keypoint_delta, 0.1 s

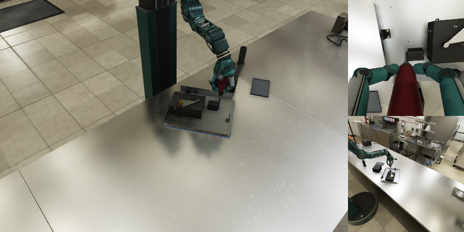R 218 783 997, 0 100 -1, -66 1 75, 28, tips 0 -22 151, 20 11 151, -19 11 151. Base. Camera 932, 0 69 72, 100 0 0

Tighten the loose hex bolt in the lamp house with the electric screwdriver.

R500502501490500511510500489t499526486i481478486m526474479 B500500500
